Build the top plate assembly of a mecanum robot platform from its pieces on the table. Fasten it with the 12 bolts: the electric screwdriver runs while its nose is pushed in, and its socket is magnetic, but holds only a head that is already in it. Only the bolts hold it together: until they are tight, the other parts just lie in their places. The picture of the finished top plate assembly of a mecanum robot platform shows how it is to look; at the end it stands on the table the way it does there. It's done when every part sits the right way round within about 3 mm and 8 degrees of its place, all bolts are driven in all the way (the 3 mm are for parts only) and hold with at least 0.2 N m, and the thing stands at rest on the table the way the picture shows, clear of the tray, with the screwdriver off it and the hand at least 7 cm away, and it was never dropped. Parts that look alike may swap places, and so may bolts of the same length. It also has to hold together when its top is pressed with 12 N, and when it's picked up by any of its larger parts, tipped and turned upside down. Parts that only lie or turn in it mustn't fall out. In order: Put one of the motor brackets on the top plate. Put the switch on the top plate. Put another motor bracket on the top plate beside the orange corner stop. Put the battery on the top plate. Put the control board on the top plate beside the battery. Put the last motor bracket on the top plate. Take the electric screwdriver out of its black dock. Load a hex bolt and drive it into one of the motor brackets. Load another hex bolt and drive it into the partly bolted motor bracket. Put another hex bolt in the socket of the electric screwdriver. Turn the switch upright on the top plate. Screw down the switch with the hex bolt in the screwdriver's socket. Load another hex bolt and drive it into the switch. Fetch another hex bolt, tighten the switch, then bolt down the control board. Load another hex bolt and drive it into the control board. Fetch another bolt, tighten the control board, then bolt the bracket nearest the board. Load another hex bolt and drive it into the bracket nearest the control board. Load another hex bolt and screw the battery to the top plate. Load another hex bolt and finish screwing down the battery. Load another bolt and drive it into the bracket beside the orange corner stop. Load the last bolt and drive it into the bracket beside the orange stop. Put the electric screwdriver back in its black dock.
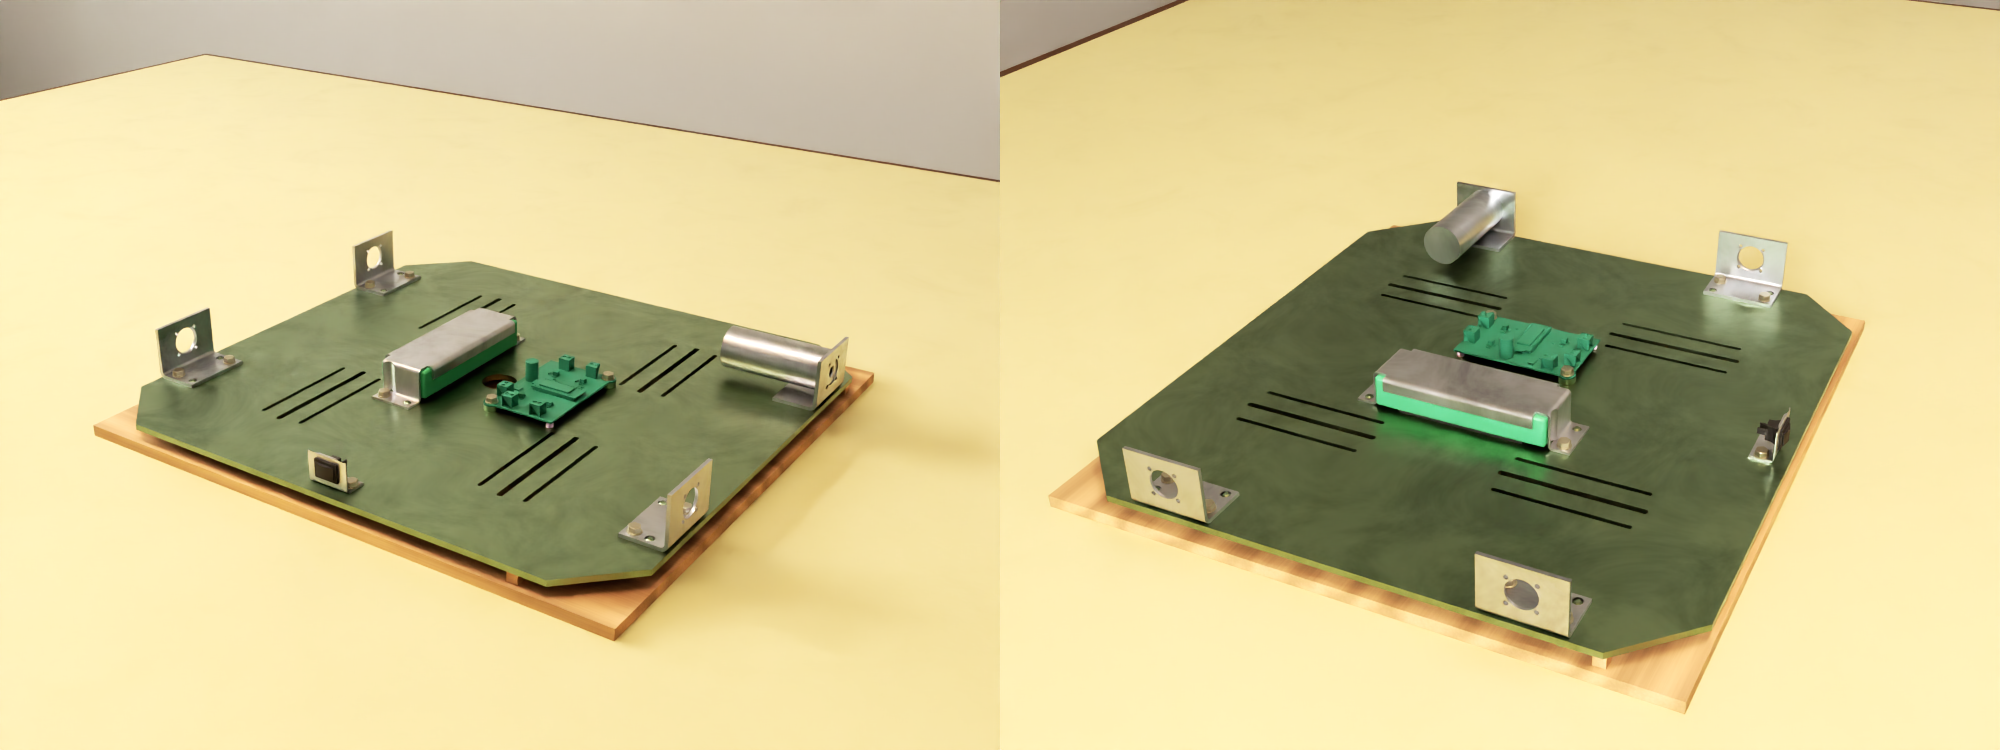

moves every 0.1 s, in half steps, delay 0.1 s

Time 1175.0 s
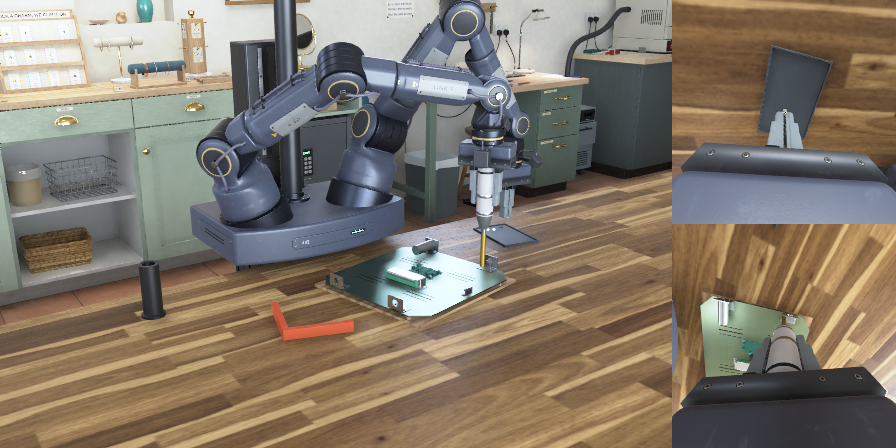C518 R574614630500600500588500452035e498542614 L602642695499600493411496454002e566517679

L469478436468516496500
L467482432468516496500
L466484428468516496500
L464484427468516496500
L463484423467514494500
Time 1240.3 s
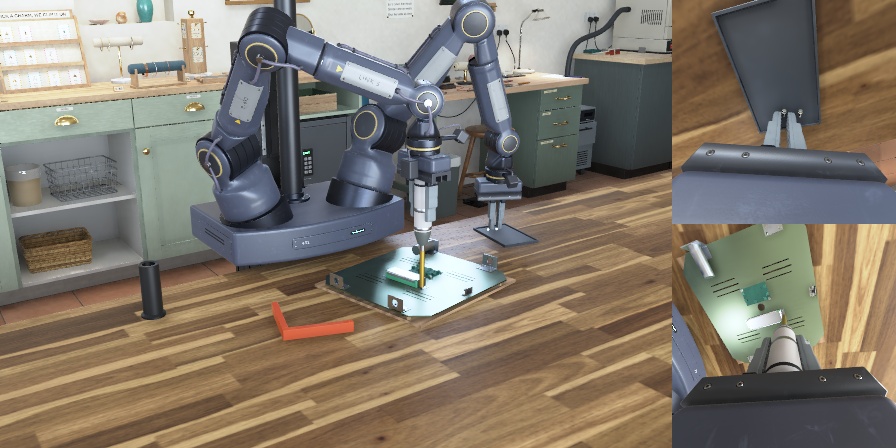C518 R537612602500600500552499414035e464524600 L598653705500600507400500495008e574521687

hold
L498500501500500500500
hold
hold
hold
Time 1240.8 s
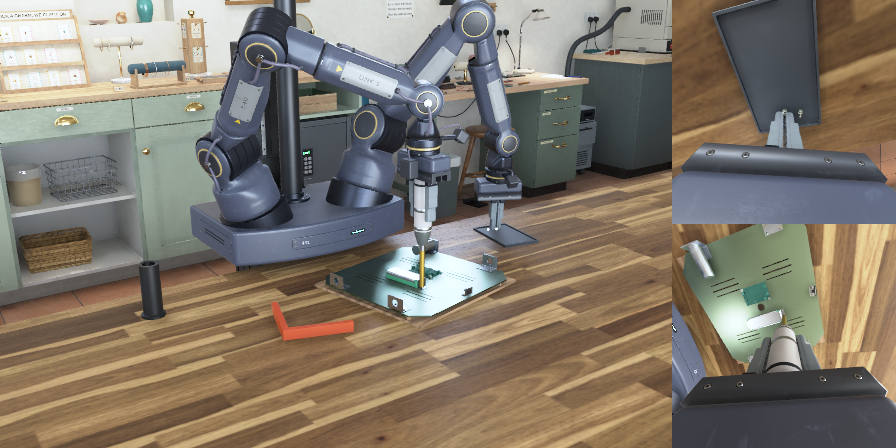C518 R537612602501600500552499414035e464524600 L598653705500600507400500494002e574521687

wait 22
L498498501
L498492501
R496502501 L498486501
R496504501 L497472497496500501500
R496506499 L496456493492502500500
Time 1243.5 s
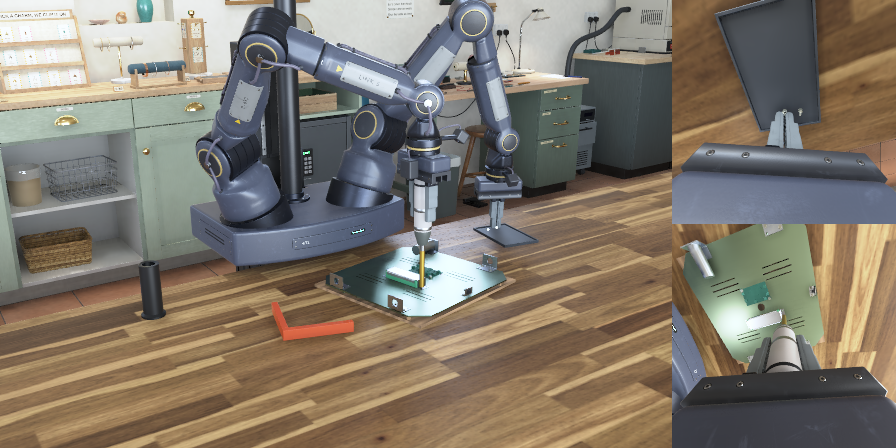C518 R537613602501600500552499414035e464524600 L598652705500600507400500494002e573520687

R496508499 L490452480485504500500
R498508499 L484460465478504502500
R498508501 L481468453474506503500
L479474445474506503500
L474478441472506503500
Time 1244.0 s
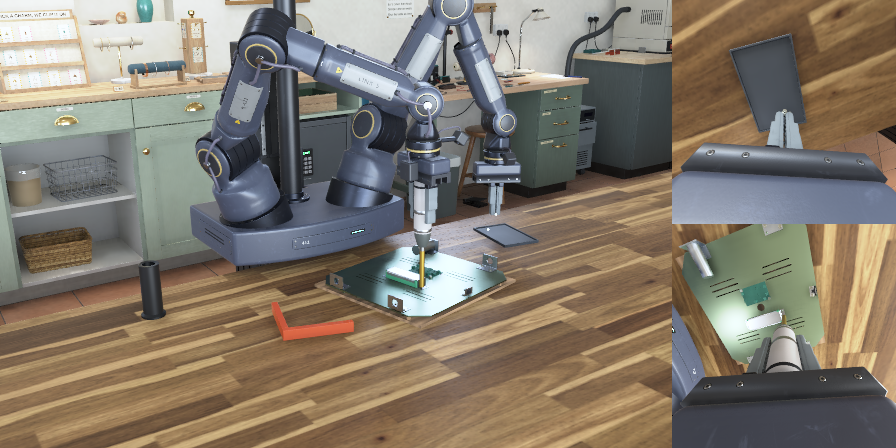C518 R537613602501600500552500414035e464525600 L595641698499600491400498498002e563512698

L471480437472506503500
L472482433471504501500
L471484431469506502500
R498506499 L471486431469506502500
L470488427472506503500
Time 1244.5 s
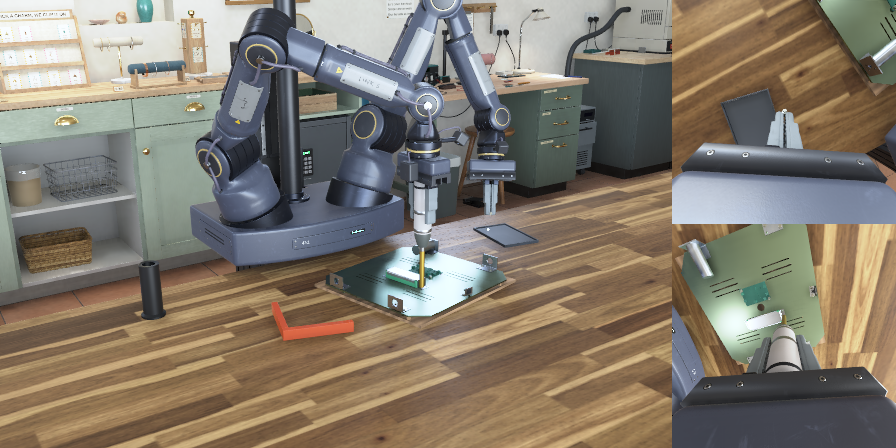C518 R537614602501600500552500414035e464525600 L588636680495594466400496504002e559510706

L470488427472506503500
L469488430471506501500
L467488430471504501500
L467488430472504503500
L466488428472506503500
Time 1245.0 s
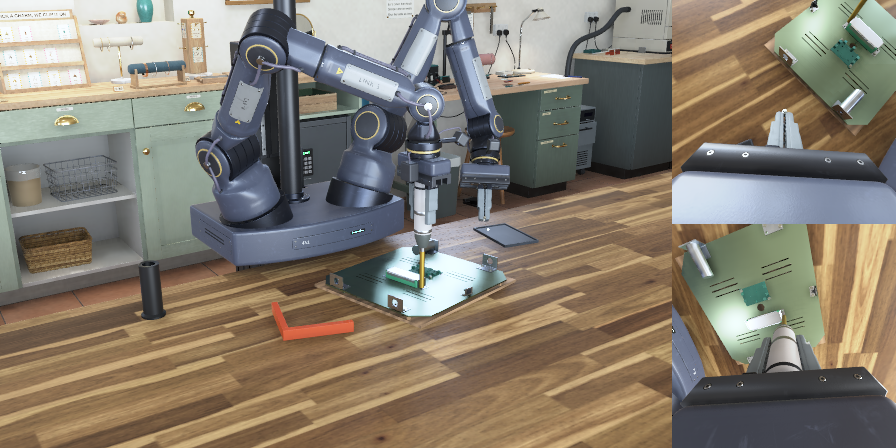C518 R537614602500600500552500414035e464525600 L580633660490581442401496510002e563512705

R496506499 L468488426471506501500
L468488428471506501500
L466486428469506502500
L467486430471506501500
L468486426472506503500
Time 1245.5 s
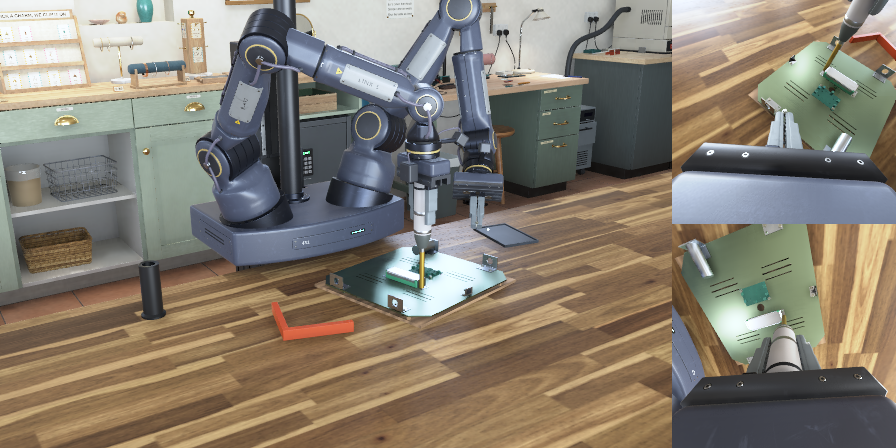C518 R537614602501600500552500414035e464525600 L572631640485563424402497517002e571517699

R498506501 L470484427472506503500
L471484431471506501500
L473486439473504501500
L475486445476504502500
R496506501 L479486454482504503500
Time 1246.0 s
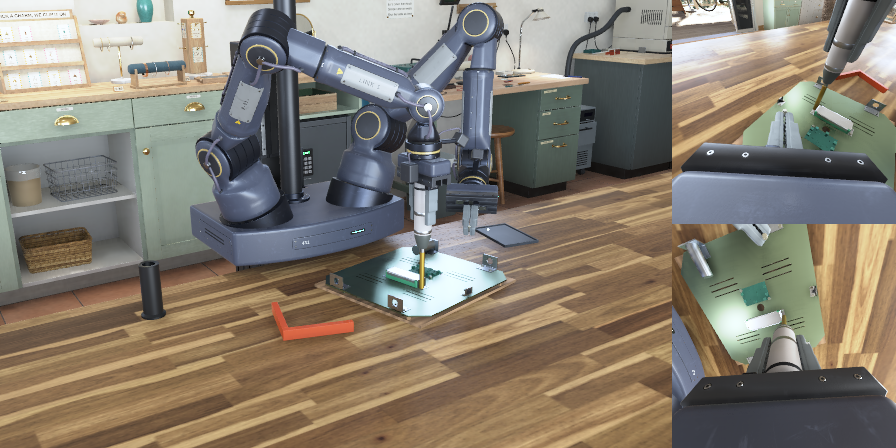C518 R537614602500600500552500414035e465525600 L564627621479541411403500523002e580526688

L482488463490502501500
L487490474
R496506501 L490494484498500501500
L494498491
hold
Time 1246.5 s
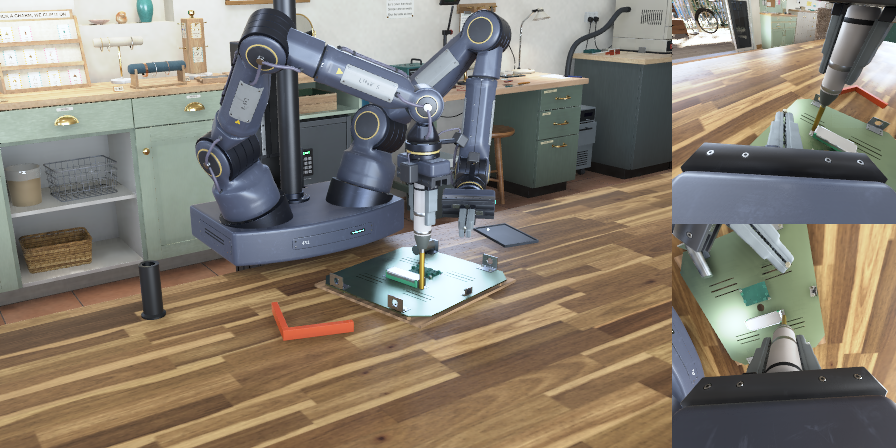C518 R537614602501600500552499415035e464525600 L560624611477532408403501524002e582530683

hold
hold
hold
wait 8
R498496501
R498486499
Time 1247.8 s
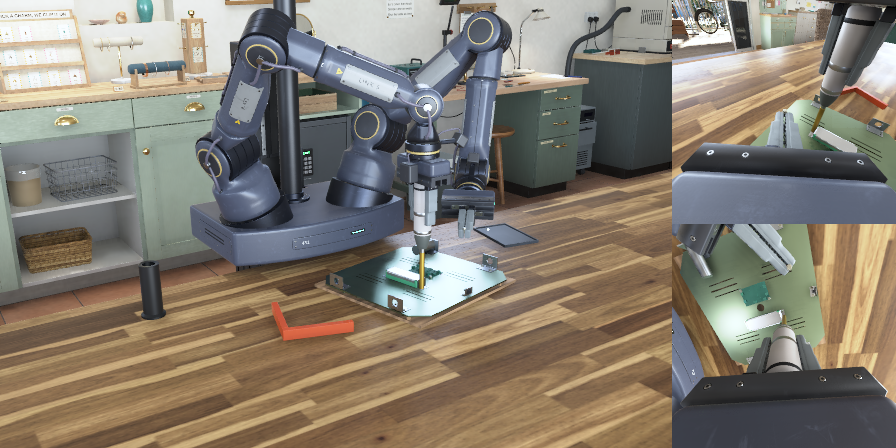C518 R537614602501600500552499414035e464525600 L560625611477532408403501524002e582530682

R498468499
R498448499
R488432518e478480512
R473430538
R456448559
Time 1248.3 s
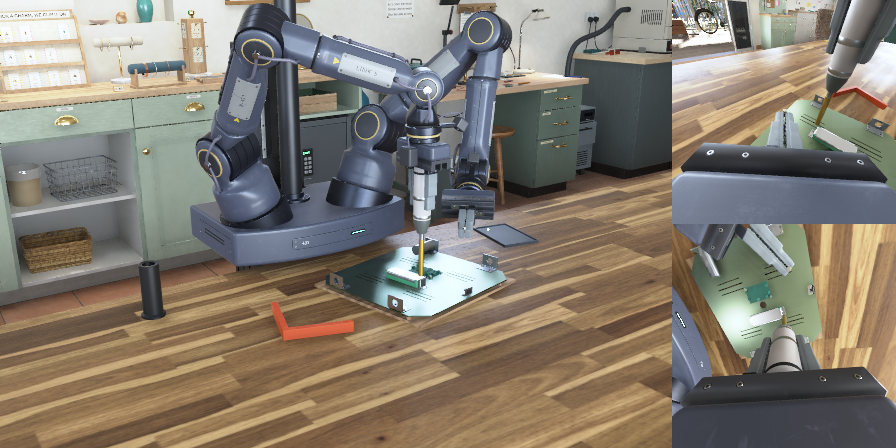C518 R536604603500600500552500414035e461522602 L560624611477532408403501524002e582530683

R444476577
R443508575
R451532565 L498498501
R468544544
R486542518
